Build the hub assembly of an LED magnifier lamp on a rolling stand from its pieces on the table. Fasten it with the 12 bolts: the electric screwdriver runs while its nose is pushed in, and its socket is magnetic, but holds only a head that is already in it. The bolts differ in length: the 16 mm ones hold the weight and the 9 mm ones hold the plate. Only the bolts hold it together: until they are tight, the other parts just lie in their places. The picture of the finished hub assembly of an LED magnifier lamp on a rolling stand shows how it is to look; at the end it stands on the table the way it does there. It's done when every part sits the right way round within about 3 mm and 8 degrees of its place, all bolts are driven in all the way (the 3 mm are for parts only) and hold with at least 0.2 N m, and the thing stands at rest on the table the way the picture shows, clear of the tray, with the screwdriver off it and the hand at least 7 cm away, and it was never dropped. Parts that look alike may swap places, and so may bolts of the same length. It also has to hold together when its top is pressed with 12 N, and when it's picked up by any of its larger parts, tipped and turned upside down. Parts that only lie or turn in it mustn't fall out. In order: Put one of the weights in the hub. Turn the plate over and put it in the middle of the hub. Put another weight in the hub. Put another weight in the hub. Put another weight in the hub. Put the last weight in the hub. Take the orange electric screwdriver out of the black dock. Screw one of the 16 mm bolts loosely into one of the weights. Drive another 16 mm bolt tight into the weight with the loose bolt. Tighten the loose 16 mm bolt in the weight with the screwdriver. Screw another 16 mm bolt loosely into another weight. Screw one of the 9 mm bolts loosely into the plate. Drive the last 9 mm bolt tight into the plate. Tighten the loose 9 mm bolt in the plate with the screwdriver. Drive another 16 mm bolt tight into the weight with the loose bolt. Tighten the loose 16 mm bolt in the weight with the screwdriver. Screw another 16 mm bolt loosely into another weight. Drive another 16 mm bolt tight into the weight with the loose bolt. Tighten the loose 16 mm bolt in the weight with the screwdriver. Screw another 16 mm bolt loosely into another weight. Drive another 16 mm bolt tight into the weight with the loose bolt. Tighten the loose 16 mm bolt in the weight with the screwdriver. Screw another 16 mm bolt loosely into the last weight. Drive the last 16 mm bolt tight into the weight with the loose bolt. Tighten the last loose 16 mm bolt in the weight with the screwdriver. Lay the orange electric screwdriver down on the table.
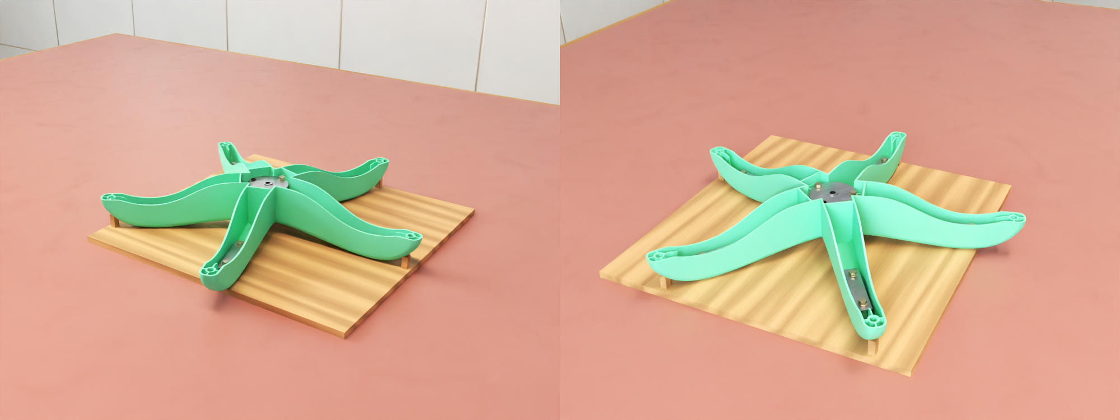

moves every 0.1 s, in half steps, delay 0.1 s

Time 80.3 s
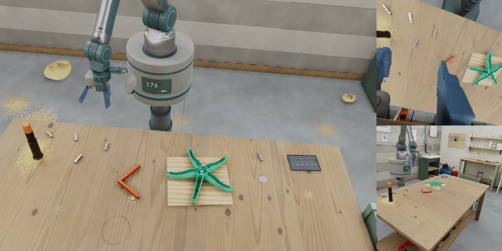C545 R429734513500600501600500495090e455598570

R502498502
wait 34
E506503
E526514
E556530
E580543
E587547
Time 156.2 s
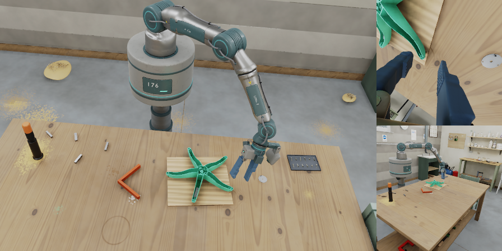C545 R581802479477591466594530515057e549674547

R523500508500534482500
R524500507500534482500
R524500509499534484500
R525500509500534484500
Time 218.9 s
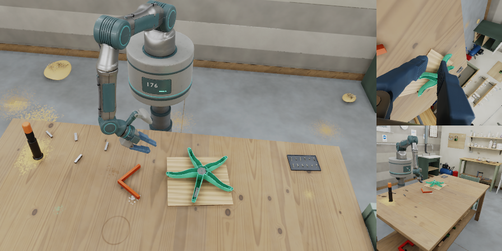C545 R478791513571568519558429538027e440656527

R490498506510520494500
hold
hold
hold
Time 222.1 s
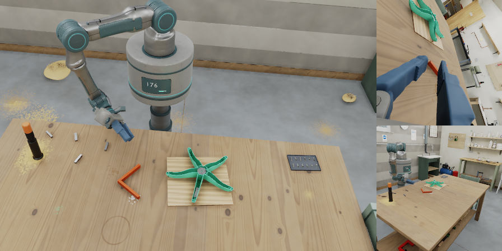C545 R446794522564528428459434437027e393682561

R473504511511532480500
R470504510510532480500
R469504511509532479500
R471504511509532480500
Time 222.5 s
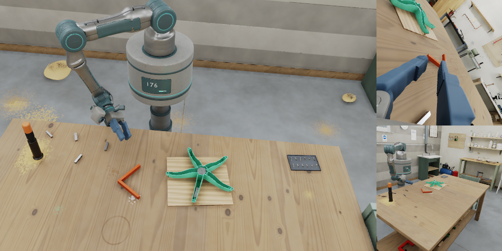C545 R440795524551526418437446444027e389686567

R472504510508532480500
R471504511509532480500
R469506514508532479500
R466508515508532480500
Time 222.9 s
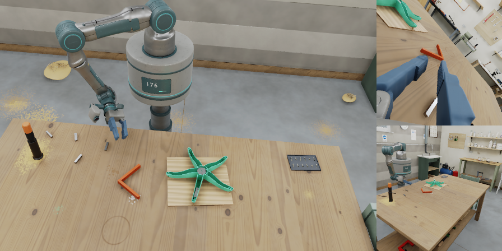C545 R434797526535525410418461458027e386690572

R465508516507532479500
R465508515505532481500
R463510515505532480500
R462512514506532482500
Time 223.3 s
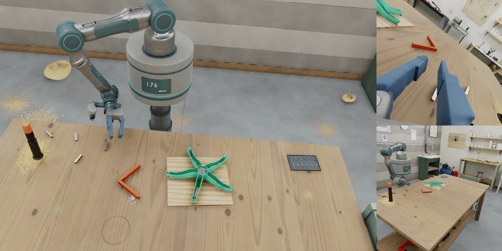C545 R426799528517526405406476477027e384694577

R463516513504530483500
R468518513503526487500
R475522513502522488500
R483524511502516492500
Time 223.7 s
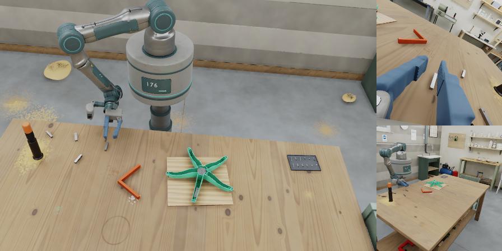C545 R419802531501528404401489496027e383698579

R492528506502510496500
R497524503
R502512501500502500500
R502502501
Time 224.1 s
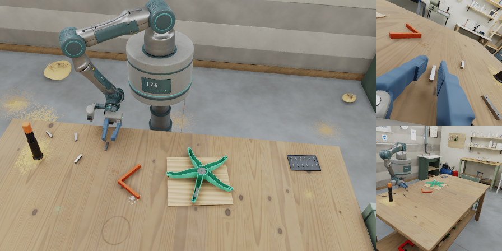C545 R416808532494529404400493504027e384703580

R502498501
hold
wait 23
R502500501
R503506500
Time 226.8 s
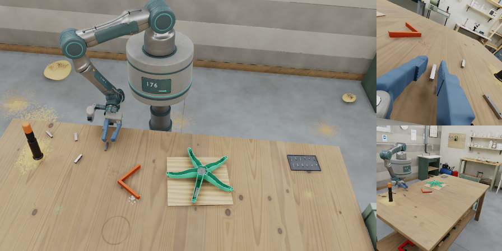C545 R416809532494529404400493505027e384704580

R504512498
R502512497
R503512500
R502510501
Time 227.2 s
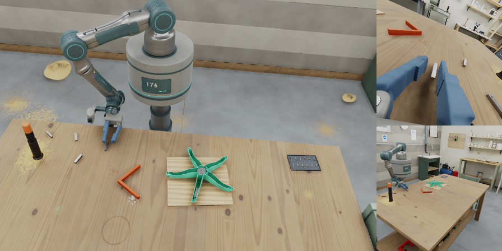C545 R416811531494529404400493504027e385706579

R502510501
R500506503
R502506501
hold
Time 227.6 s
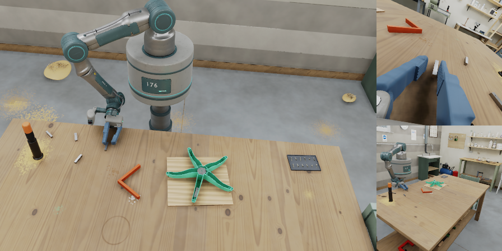C545 R416813532494529404400493504027e386708579

R502502501
R502500504500500500489
hold
R502498501
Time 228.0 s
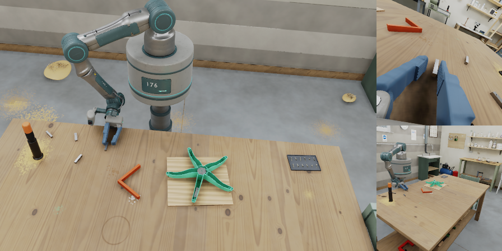C545 R416814531494529404400493505027e386709579

hold
hold
R502498501500500500495
hold
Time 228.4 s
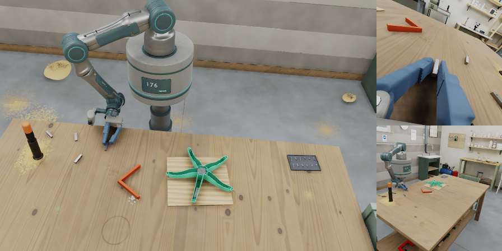C545 R416814531494529404400493505016e386709579

hold
R503496502500500500490
hold
hold
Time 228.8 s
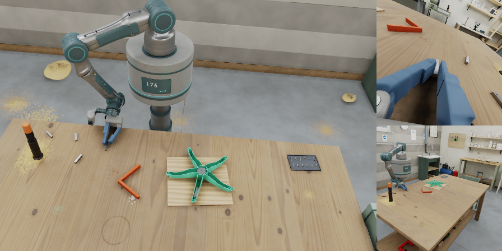C545 R416814531494529404400493505009e386709579

hold
hold
R501494503
R501490503
R502488501
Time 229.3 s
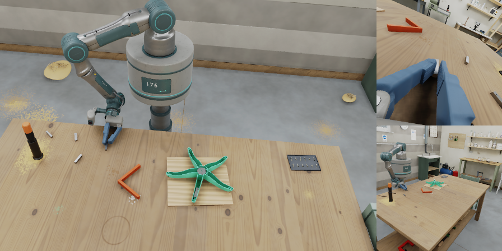C545 R416814531494529405400493505008e386708579

R502484501
R502482501
R502482501
R502488501
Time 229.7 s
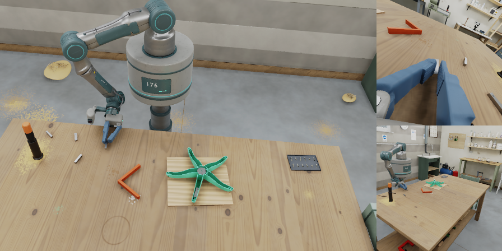C545 R416811532494529405400493505008e385706579

hold
hold
hold
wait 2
R502488501502498501500
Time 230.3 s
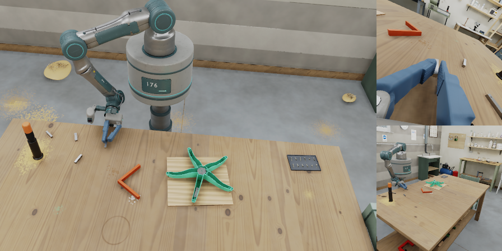C545 R416810532494529404400493505008e385705579

R502476501503498500500
R500470500508494498500
R503470499516490498500
R502472496521486499500
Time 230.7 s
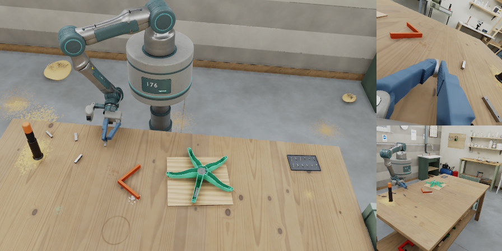C545 R416806531497533406400494501008e384700579

R502478496526482500500
R501482496530478500500
R501482496531478501500
R501484496530478504500
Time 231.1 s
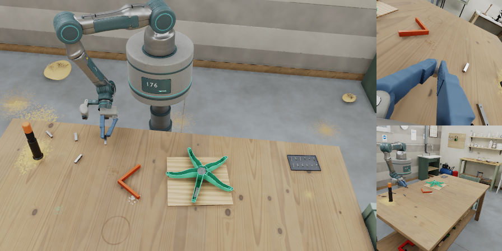C545 R416802530509550414401495487008e384682575

R503484497529478506500
R503486497529480509500
R503490497530480511500
R503492497530480512500
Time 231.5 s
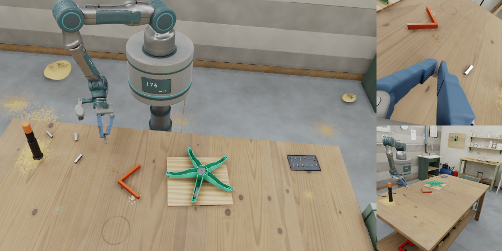C545 R416800529517567428404494472008e390665569

R503492497530480511500
R504492497529480513500
R502494496529482514500
R504496497528482515500
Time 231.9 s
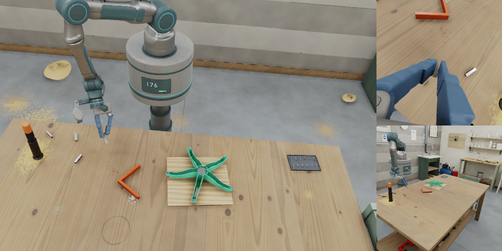C545 R416799529520582447410494457008e398652562

R504498498529482514500
R504498498530482516500
R504498498528484519500
R506500499528484520500
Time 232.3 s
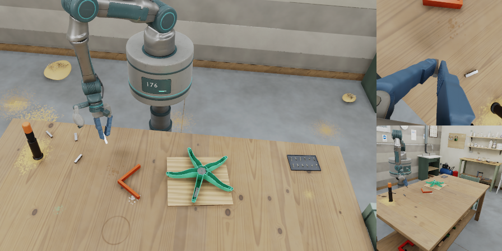C545 R416799528517592465416495446008e408645554

R506502499527484520500
R504504498528484519500
R504504498527486520500
R504506498527486521500
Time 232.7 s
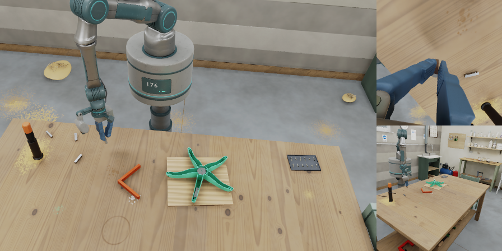C545 R417800527505599487425496434008e419642546

R506508500525486523500
R506508500524486524500
R503510500524488524500
R504514502521488522500
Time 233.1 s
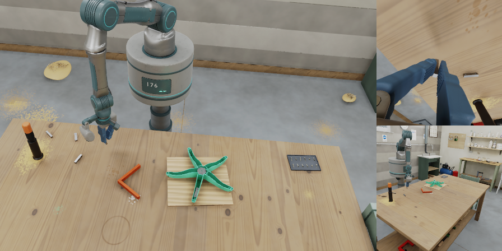C545 R417802526492600503431497427008e430644537

R504516502517490519500
R504520502512494514500
R503524503508496509500
R501522504505498506500
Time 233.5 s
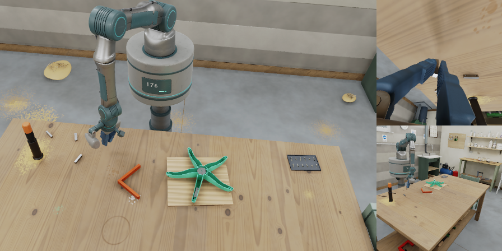C545 R418806526478596516437498423008e438649531

hold
hold
hold
hold
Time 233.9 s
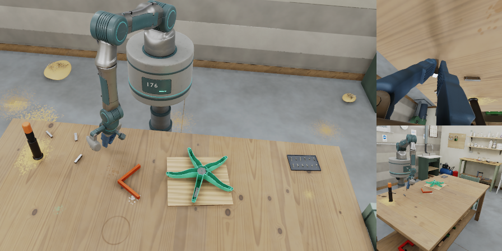C545 R417809526476596517437498422008e439653529

hold
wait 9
R503500503497500503500
R503504503494500505500
R505504503493500503500
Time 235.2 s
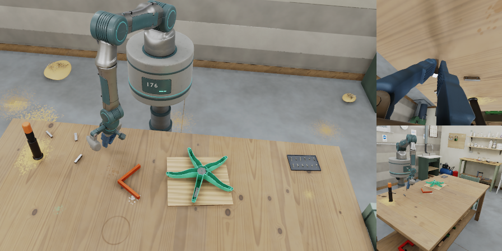C545 R417809526475596516437497422008e439653529

R505504503
R503502503
hold
R500500503
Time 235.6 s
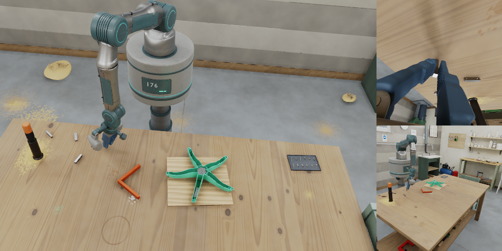C545 R418810526474596513437494422008e439654528

hold
R503500503
R503500503
R503500503
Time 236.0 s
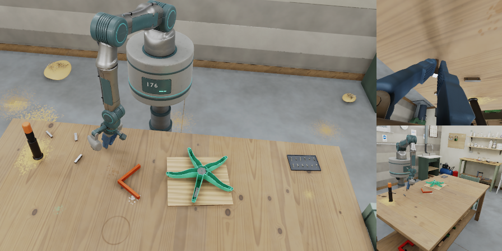C545 R418811526474596513437494422008e439654528

R503500503
R501502502
R503498503
hold
hold
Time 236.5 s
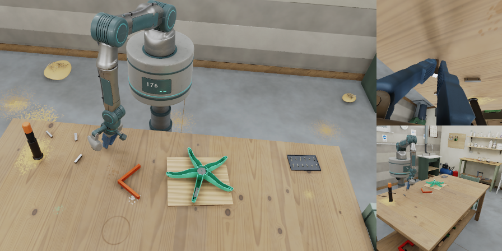C545 R418811526474596513437494422008e439655528

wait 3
R501498502500500500514
R501498502498500501507
hold
hold
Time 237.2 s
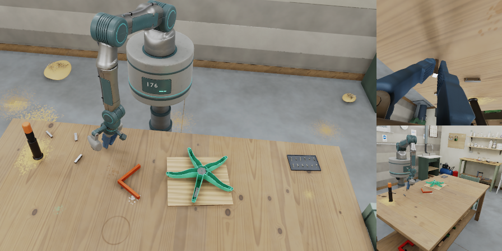C545 R418811526474596513437494422024e439655528

R503498503500500500509
hold
hold
hold
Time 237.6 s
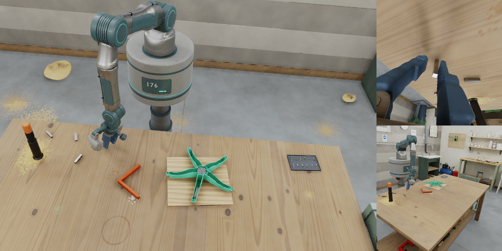C545 R418811526474596513437493422027e439655528

hold
R501498502
R500498500
R500490500
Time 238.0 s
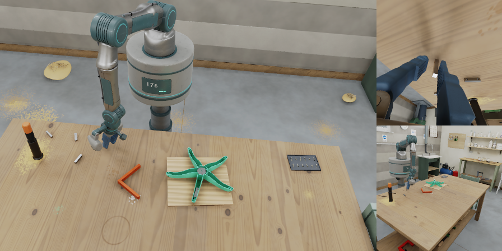C545 R418811526474596513437493422026e439655528

R500480503
R501472504
R503468503
R504468502
